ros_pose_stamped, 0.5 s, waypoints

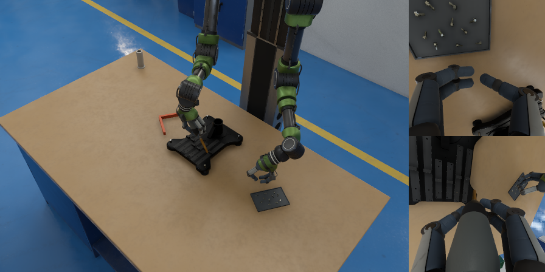R 481 67 197, -18 39 -90, -25 87 42, 17, tips 0 -23 144, 12 13 146, -12 8 146. L 403 358 51, 15 -15 -98, 74 -63 21, 9, tips 0 14 129, 12 -13 130, -12 -12 131. Base. Camera 1298 857 1330, -52 -48 -71, -69 72 2
right_pose: {position: {x: 0.4813, y: 0.0673, z: 0.1974}, orientation: {x: 0.141, y: -0.966, z: -0.210, w: 0.061}}
right_gripper: {position: 0.0172}
right_thumb: {thumb_x: 0.0000, thumb_y: -0.0234, thumb_z: 0.1441}
right_index: {index_x: 0.0115, index_y: 0.0133, index_z: 0.1458}
right_middle: {middle_x: -0.0115, middle_y: 0.0085, middle_z: 0.1459}
left_pose: {position: {x: 0.4025, y: 0.3583, z: 0.0510}, orientation: {x: 0.903, y: 0.416, z: 0.039, w: 0.101}}
left_gripper: {position: 0.0088}
left_thumb: {thumb_x: 0.0000, thumb_y: 0.0136, thumb_z: 0.1291}
left_index: {index_x: 0.0115, index_y: -0.0127, index_z: 0.1302}
left_middle: {middle_x: -0.0115, middle_y: -0.0121, middle_z: 0.1306}
base: {forward: 0.0000, left: 0.0000, turn_left: 0.000}

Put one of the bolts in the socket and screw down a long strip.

right_pose: {position: {x: 0.4794, y: -0.0344, z: 0.2009}, orientation: {x: 0.261, y: -0.964, z: -0.043, w: 0.010}}
right_gripper: {position: 0.0030}
right_thumb: {thumb_x: 0.0000, thumb_y: -0.0010, thumb_z: 0.1352}
right_index: {index_x: 0.0115, index_y: -0.0116, index_z: 0.1319}
right_middle: {middle_x: -0.0115, middle_y: 0.0015, middle_z: 0.1429}
left_pose: {position: {x: 0.3820, y: 0.3910, z: 0.0359}, orientation: {x: 0.755, y: 0.650, z: -0.075, w: 0.037}}
left_gripper: {position: 0.0079}
left_thumb: {thumb_x: 0.0000, thumb_y: 0.0130, thumb_z: 0.1290}
left_index: {index_x: 0.0115, index_y: -0.0128, index_z: 0.1301}
left_middle: {middle_x: -0.0115, middle_y: -0.0122, middle_z: 0.1305}
